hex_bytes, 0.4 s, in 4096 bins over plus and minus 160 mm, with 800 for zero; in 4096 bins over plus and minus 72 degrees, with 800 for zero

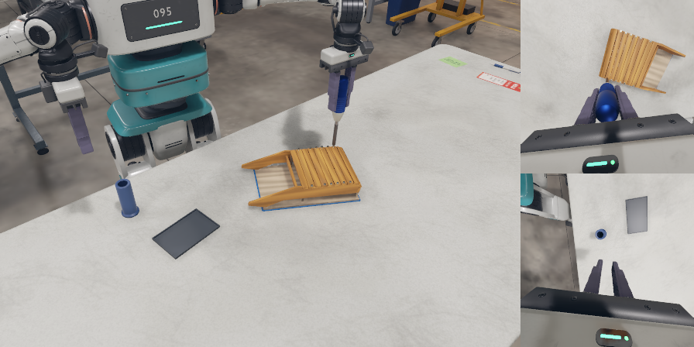R -392 538 764, 0 100 0, 51 0 -86, 22. L 218 596 1038, 0 100 0, -84 0 -54, 37. Base. Camera 809, 0 63 77, 100 0 0

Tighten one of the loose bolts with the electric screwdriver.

800800800800800800D3C8017FE824800800800C99800800800
